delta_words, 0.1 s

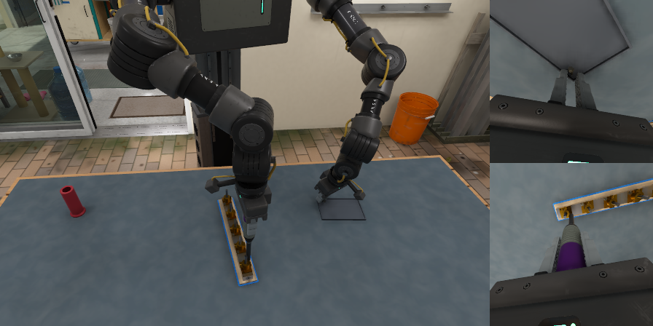R 18 583 469, 0 100 0, -25 0 97, 31. L 280 757 728, -16 96 24, -83 0 -55, 15. Camera 777, 1 64 77, 100 -1 0

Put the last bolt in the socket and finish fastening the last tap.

R up 1 tipaway 0 close 31 L left 1 down 3 away 1 tipaway 0 close 1
